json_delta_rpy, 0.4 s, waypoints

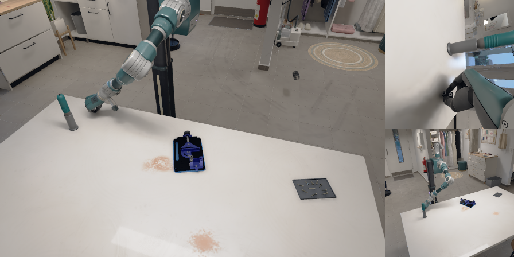R -349 -414 18, -44 38 -82, -64 -77 -1, 1, tips 15 35 124, 16 58 125, 7 44 66, -10 42 59, -21 41 54. Base. Camera 547 -1306 886, -24 71 -66, 95 32 0

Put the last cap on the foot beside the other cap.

{"arm": {"position": {"x": -3.2, "y": 2.7, "z": 4.9}, "rotation": {"roll": -8.7, "pitch": -9.9, "yaw": 1.2}, "grip": 0.00, "thumb": {"thumb_x": 0.5, "thumb_y": 5.4, "thumb_z": -1.3}, "index": {"index_x": 0.7, "index_y": -6.0, "index_z": -2.0}, "middle": {"middle_x": -0.1, "middle_y": -0.1, "middle_z": -0.2}, "ring": {"ring_x": 0.0, "ring_y": -0.2, "ring_z": 0.0}, "little": {"little_x": 0.3, "little_y": -0.8, "little_z": 0.8}}, "base": {"forward": 0.1, "left": 0.1, "turn_left": 0.0}}
